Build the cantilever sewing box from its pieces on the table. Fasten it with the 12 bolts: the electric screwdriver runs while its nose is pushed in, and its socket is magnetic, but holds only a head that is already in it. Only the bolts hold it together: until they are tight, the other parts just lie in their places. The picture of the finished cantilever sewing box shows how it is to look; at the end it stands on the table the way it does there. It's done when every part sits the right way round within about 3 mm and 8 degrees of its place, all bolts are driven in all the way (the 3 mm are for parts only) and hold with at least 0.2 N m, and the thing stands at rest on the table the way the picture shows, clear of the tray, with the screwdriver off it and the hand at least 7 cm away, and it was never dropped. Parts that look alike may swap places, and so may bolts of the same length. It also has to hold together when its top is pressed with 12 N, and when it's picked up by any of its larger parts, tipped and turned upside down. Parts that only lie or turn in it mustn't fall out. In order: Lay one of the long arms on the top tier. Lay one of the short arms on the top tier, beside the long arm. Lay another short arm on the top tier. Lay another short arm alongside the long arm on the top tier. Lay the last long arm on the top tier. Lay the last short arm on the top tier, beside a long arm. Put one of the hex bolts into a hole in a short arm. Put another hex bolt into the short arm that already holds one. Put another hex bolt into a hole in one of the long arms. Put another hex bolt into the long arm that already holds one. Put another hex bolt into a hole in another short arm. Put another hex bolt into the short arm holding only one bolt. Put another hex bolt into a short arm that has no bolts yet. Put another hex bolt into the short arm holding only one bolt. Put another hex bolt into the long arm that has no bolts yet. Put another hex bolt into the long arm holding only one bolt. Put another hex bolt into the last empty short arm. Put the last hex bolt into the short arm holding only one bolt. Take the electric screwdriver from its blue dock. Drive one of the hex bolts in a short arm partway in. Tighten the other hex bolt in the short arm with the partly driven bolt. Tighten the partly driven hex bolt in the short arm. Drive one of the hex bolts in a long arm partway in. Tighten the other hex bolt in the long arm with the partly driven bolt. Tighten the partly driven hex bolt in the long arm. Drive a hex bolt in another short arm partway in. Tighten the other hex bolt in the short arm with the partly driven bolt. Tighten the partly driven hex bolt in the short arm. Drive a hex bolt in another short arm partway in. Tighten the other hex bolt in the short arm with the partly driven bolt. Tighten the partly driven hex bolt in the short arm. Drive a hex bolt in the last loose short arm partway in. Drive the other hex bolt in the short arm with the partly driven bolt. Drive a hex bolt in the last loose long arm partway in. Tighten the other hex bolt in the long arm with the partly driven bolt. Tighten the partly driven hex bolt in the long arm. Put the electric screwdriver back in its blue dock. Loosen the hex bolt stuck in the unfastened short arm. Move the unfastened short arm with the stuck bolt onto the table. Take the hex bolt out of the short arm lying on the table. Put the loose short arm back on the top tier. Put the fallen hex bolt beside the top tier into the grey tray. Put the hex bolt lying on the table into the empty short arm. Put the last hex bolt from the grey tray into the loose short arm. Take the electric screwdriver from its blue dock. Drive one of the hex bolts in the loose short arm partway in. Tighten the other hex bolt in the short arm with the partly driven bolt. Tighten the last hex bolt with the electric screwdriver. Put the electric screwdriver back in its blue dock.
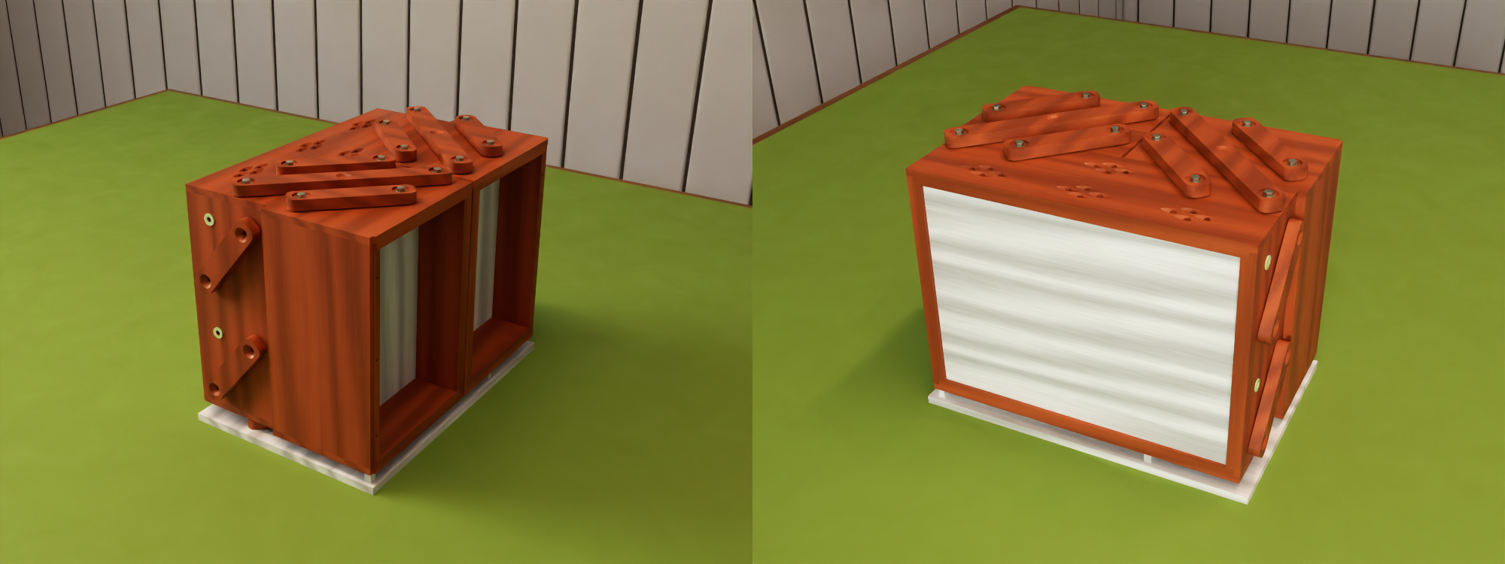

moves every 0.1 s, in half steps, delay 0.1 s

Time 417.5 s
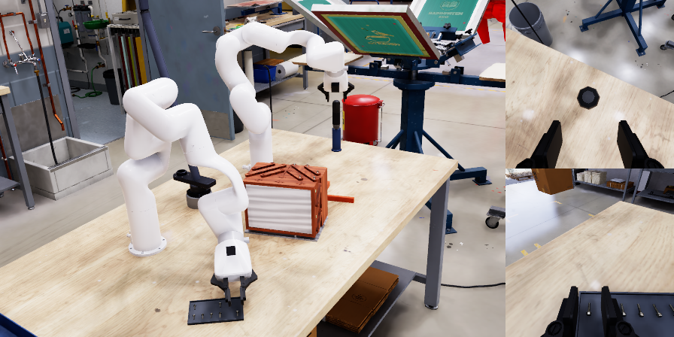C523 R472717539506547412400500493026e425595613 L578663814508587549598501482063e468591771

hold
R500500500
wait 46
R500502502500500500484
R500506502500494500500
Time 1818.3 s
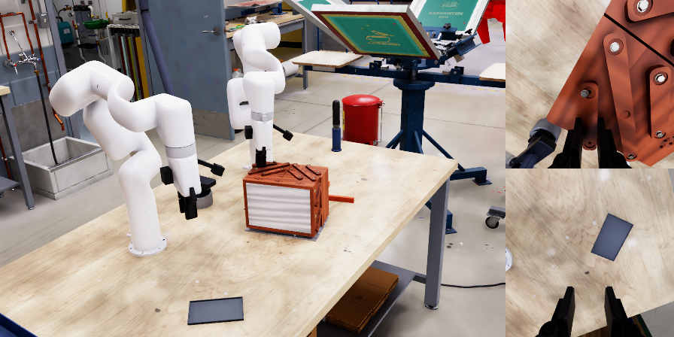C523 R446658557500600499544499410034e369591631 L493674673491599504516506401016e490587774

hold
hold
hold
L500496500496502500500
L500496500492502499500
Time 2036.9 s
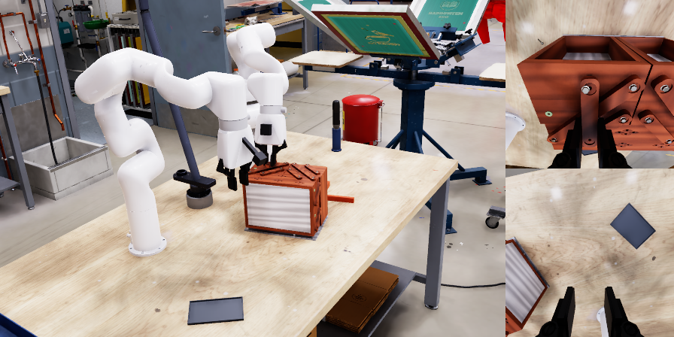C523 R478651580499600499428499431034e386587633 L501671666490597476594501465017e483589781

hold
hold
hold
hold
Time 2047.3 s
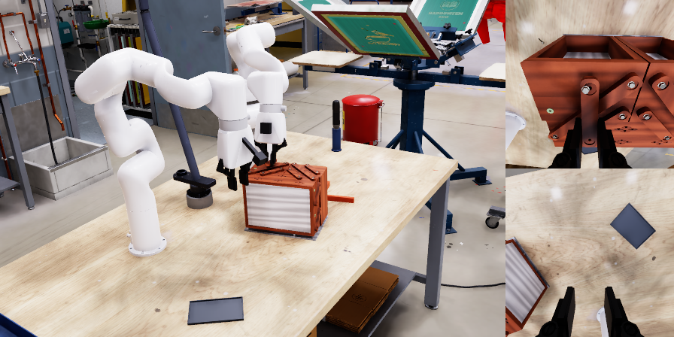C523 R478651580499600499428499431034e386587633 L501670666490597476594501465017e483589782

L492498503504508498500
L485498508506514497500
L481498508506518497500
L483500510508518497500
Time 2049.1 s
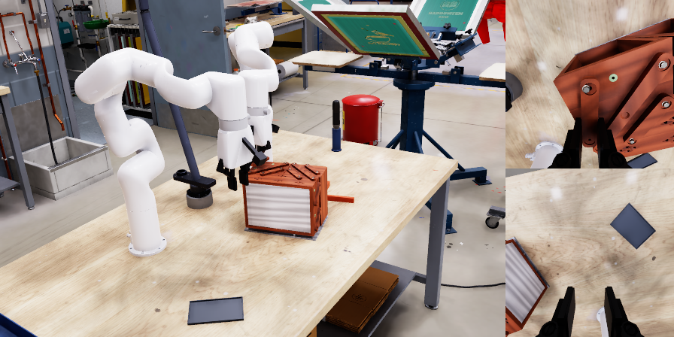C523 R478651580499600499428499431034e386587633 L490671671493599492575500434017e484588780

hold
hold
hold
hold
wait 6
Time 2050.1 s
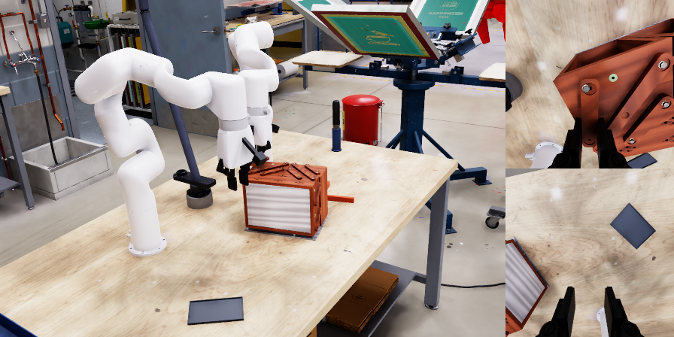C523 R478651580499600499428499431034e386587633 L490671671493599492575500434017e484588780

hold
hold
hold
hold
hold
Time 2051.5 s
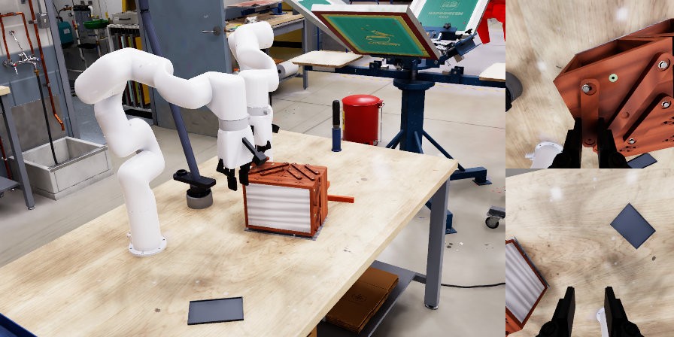C523 R478651580499600499428499431034e386587633 L490671671493599492575500434017e484588780

hold
hold
hold
hold
hold
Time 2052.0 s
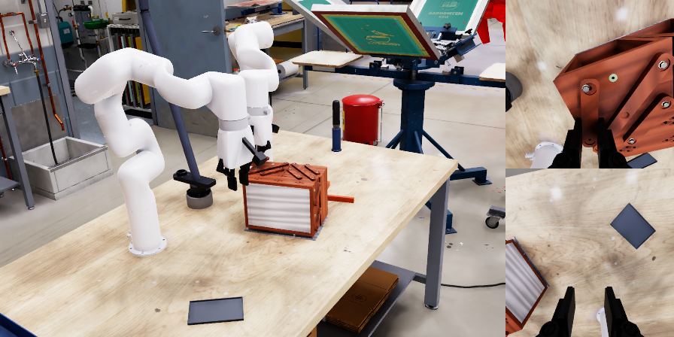C523 R478651580499600499428499431034e386587633 L490671671493599492575500434017e484588780

hold
hold
hold
hold
hold
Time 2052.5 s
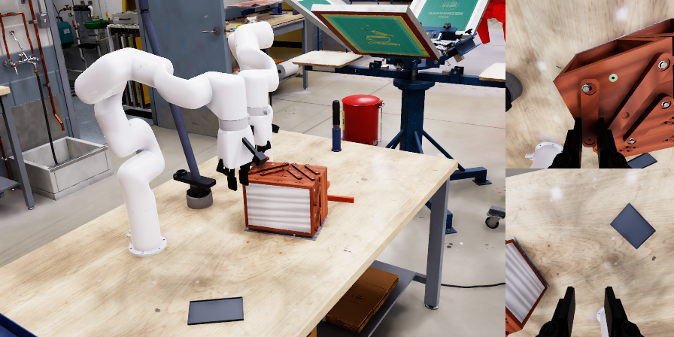C523 R478651580499600499428499431034e386587633 L490671671493599492575500434017e484588780

hold
hold
hold
hold
hold
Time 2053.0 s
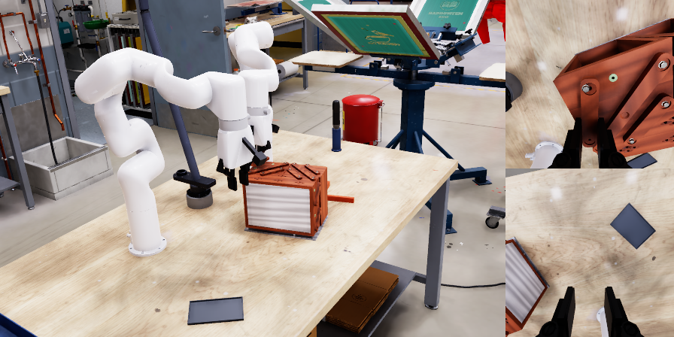C523 R478651580499600499428499431034e386587633 L490671671493599492575500434017e484588780

hold
hold
hold
hold
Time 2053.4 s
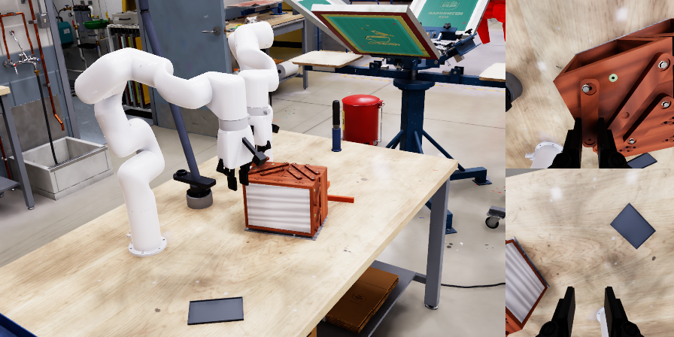C523 R478651580499600499428499431034e386587633 L490671671493599492575500434017e484588780

hold
hold
hold
hold
hold
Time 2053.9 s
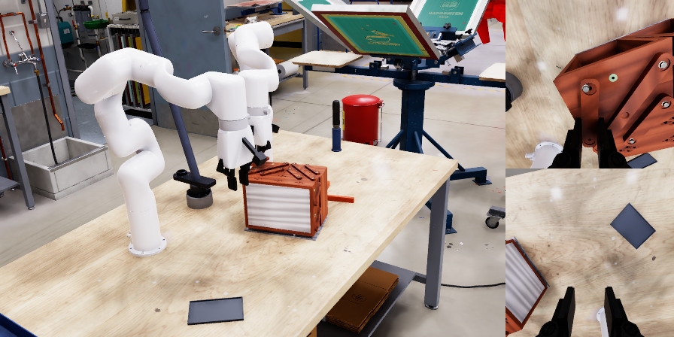C523 R478651580499600499428499431034e386587633 L490671671493599492575500434017e484588780

hold
hold
hold
hold
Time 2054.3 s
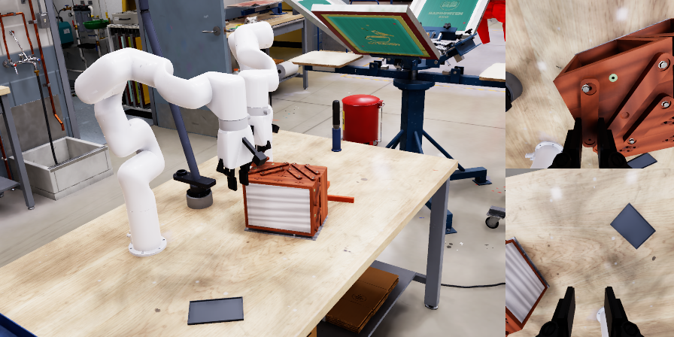C523 R478651580499600499428499431034e386587633 L490671671493599492575500434017e484588780

hold
hold
hold
hold
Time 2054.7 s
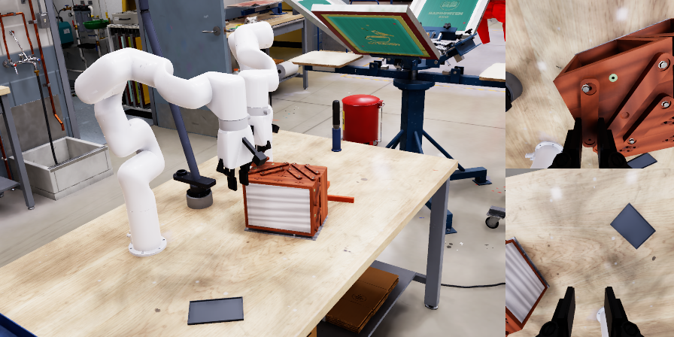C523 R478651580499600499428499431034e386587633 L490671671493599492575500434017e484588780

hold
L500502500
L498506498
L498510498
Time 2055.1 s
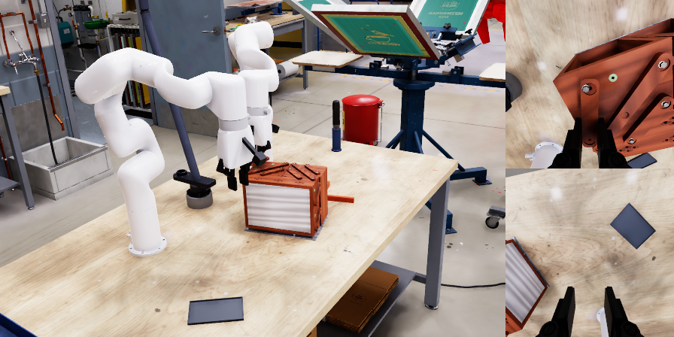C523 R478651580499600499428499431034e386587633 L490671671493599492575500434017e484588780

hold
L500504500
hold
L500504500
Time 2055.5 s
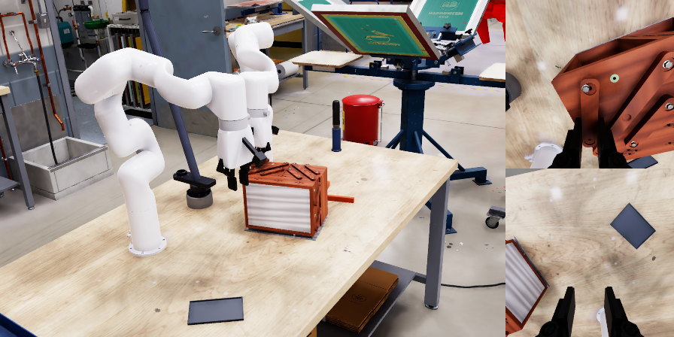C523 R478651580499600499428499431034e386587633 L490673671493599492575500434017e484588780

hold
L500504500
hold
L500502500
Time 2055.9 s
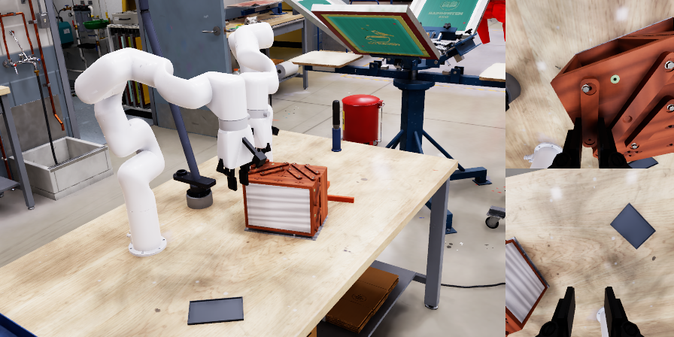C523 R478651580499600499428499431034e386587633 L490673671493599492575500434017e485588779

L500504500
hold
L500500500
hold
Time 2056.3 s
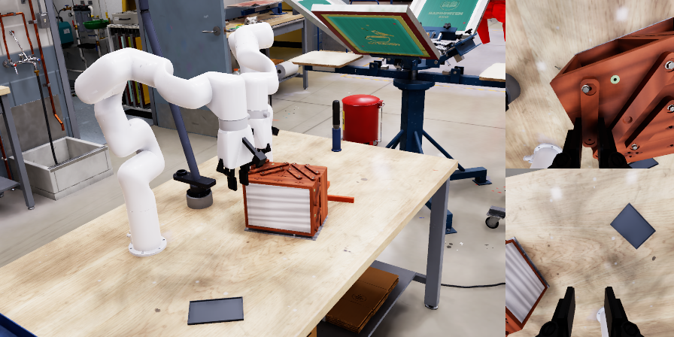C523 R478651580499600499428499431034e386587633 L490673671493599492575500434017e485588779

hold
hold
hold
hold
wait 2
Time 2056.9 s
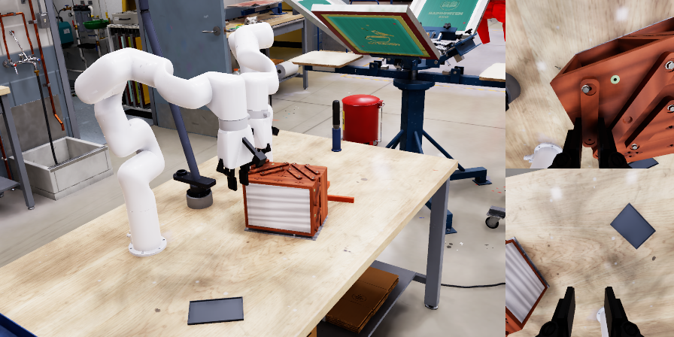C523 R478651580499600499428499431034e386587633 L490673671493599492575500434017e485588779

hold
hold
hold
hold
hold
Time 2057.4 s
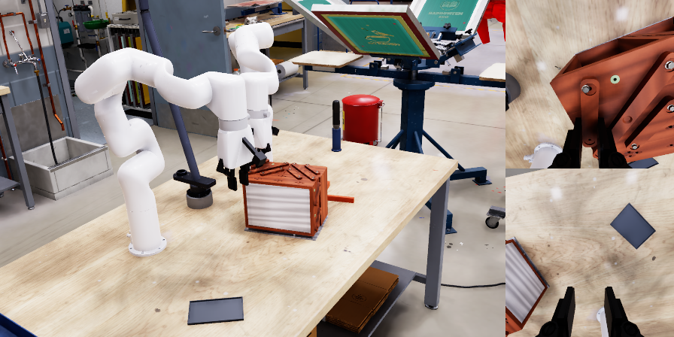C523 R478651580499600499428499431034e386587633 L490673671493599492575500434017e485588779

hold
hold
hold
hold
hold
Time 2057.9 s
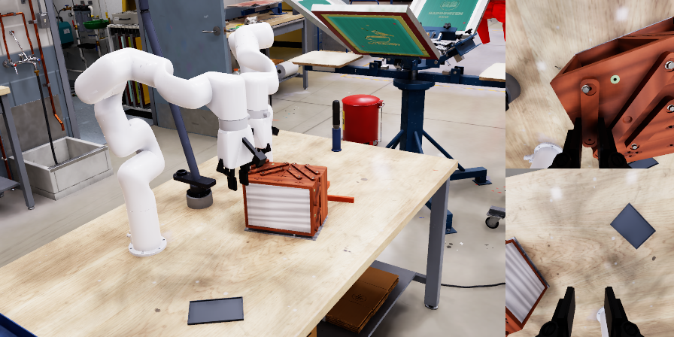C523 R478651580499600499428499431034e386587633 L490673671493599492575500434017e485588779

hold
L500502500
hold
L500504500
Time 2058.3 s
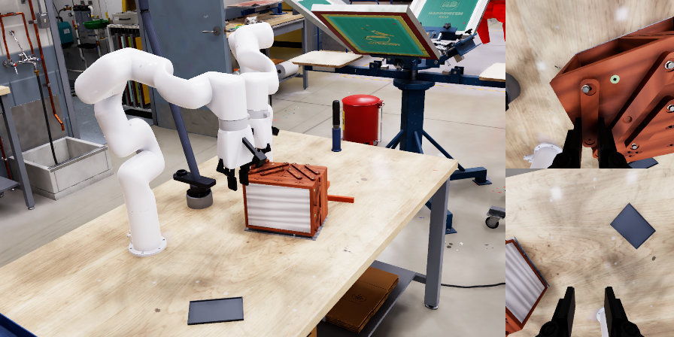C523 R478651580499600499428499431034e386587633 L490673671493599492575500434017e485588779

L500504500
hold
L500504502
hold
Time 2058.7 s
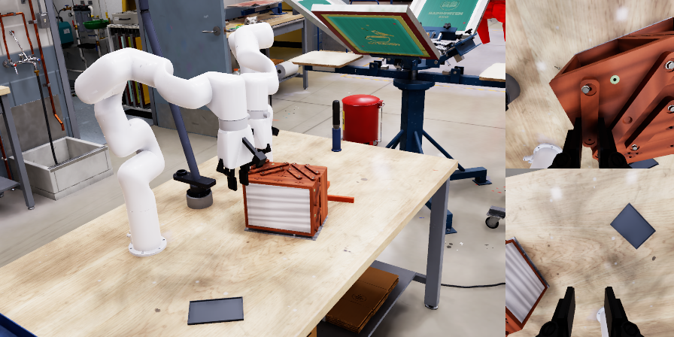C523 R478651580499600499428499431034e386587633 L490674670493599492575500434017e485588779

hold
hold
hold
L500502500
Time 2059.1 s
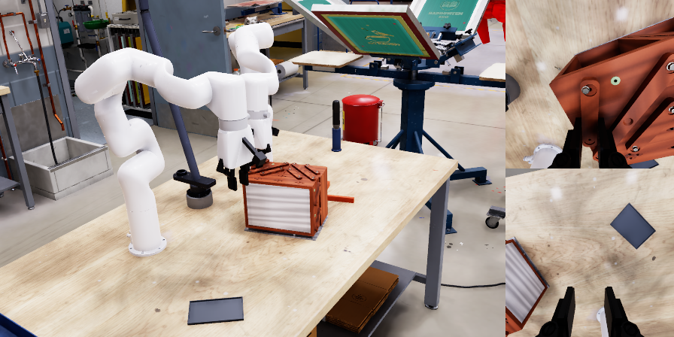C523 R478651580499600499428499431034e386587633 L490674671493599493575500434017e485588779

hold
L500504500
hold
L500502500
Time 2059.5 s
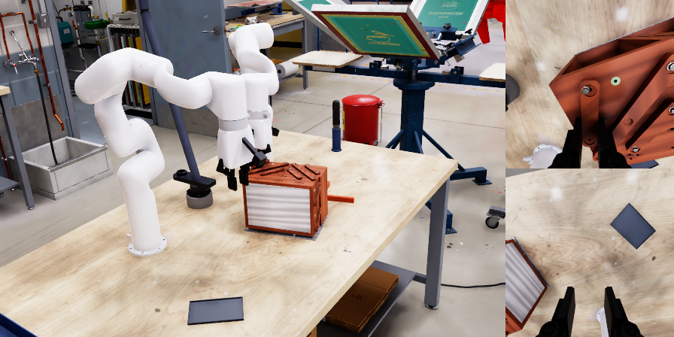C523 R478651580499600499428499431034e386587633 L490674671493599492575500434017e485588779

hold
hold
hold
hold
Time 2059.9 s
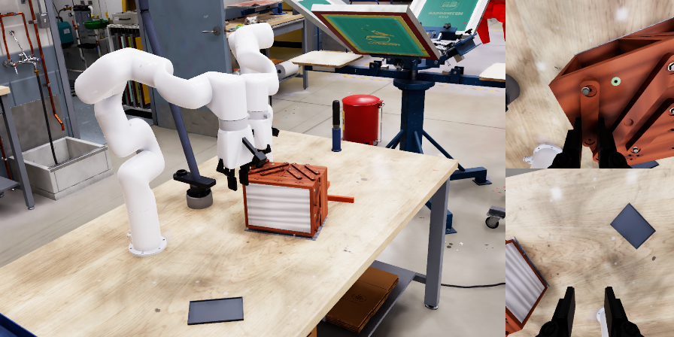C523 R478651580499600499428499431034e386587633 L490674671493599492575500434017e485588779

hold
hold
hold
hold
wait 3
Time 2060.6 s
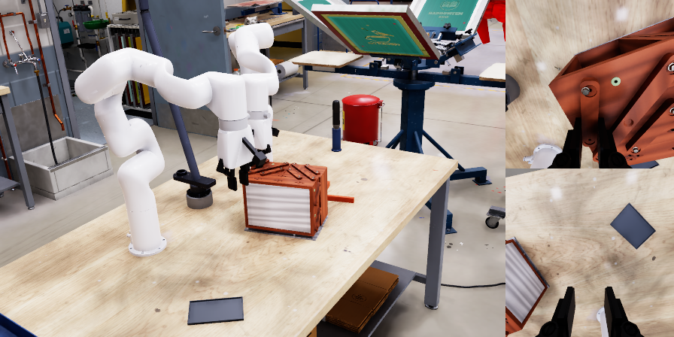C523 R478651580499600499428499431034e386587633 L490674671493599492575500434017e485588779

hold
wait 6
L500502500
hold
L500504500
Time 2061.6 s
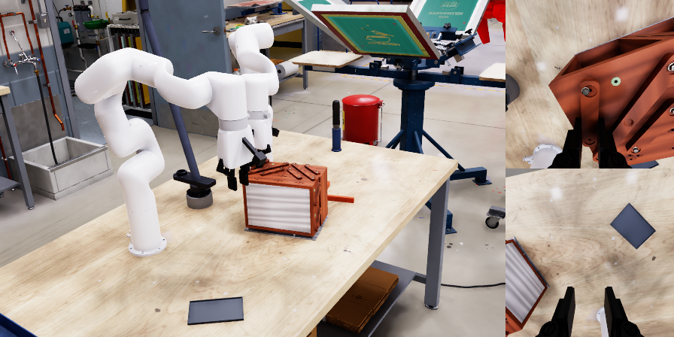C523 R478651580499600499428499431034e386587633 L490674671493599492575500434017e485588779

hold
hold
hold
hold
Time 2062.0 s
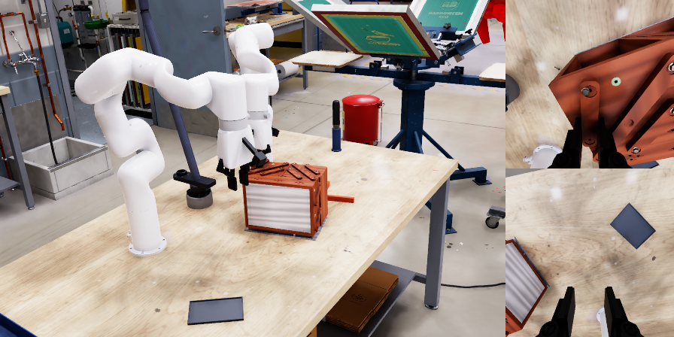C523 R478651580499600499428499431034e386587633 L490674671493599492575500434017e485588779

hold
hold
hold
hold
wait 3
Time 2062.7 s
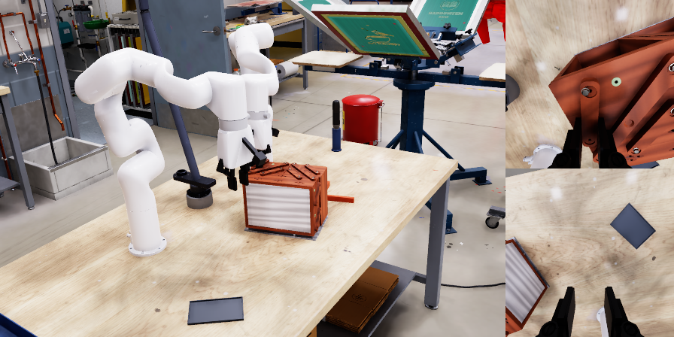C523 R478651580499600499428499431034e386587633 L490675671493599492575500434017e485588779

hold
hold
hold
hold
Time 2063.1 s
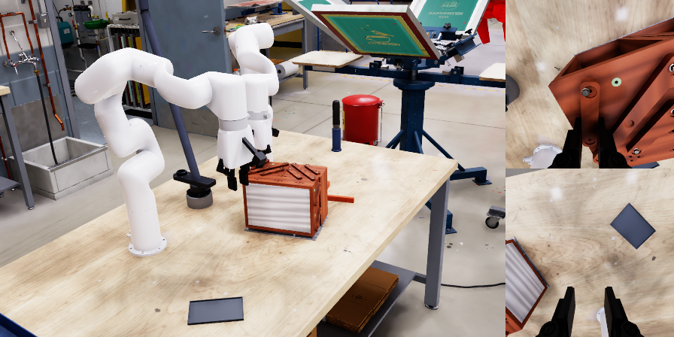C523 R478651580499600499428499431034e386587633 L490675671493599492575500434017e485588779

hold
hold
hold
hold
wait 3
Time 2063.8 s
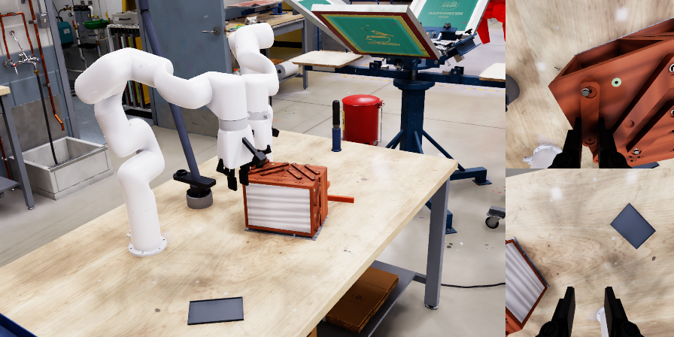C523 R478651580499600499428499431034e386587633 L490675671493599492575500434017e485588779

hold
hold
hold
hold
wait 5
